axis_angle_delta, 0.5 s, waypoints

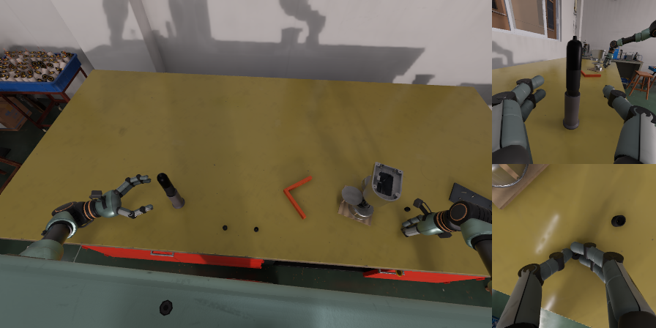R 405 -544 20, 17 5 -98, 58 -81 6, 3, tips 0 -11 145, 12 3 144, -12 15 147. L 396 363 141, 41 -91 3, -91 -42 0, 89, tips 0 54 146, 12 -53 147, -12 -52 147. Base. Camera 122 7 799, 54 5 -84, 10 -100 0

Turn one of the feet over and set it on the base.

right position: -0.3 -0.1 0.4; rotation: 0.30 -0.95 -0.12 11.0; gripper: 0.0; thumb: 0.0 0.7 -0.3; index: 0.0 0.0 0.0; middle: 0.0 -1.0 -0.3
left position: 0.0 0.0 0.0; rotation: -0.93 0.34 -0.14 0.1; gripper: 9.0; thumb: 0.0 0.0 0.0; index: 0.0 0.0 0.0; middle: 0.0 0.0 0.0
base: 0.0 0.0 0.0
